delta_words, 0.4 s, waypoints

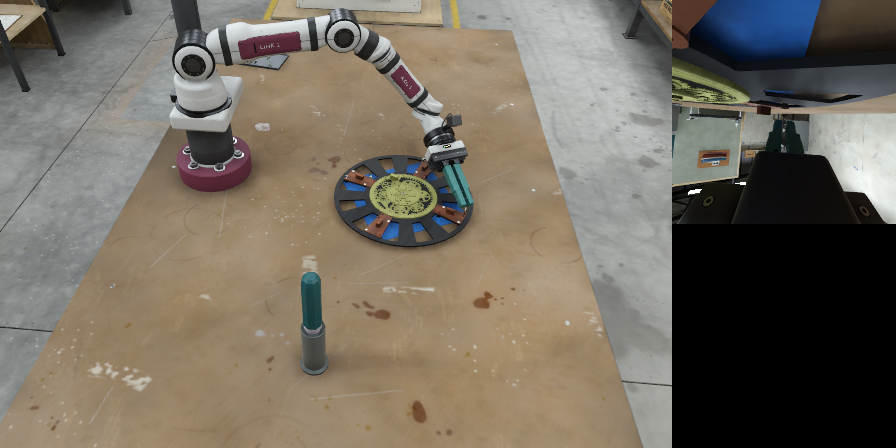R 277 762 871, 27 37 -89, 96 -1 28, 6. Camera 1563, 0 69 72, 100 0 0

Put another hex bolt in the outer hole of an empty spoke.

R down 5 tipaway 1 tipright 1 close 6
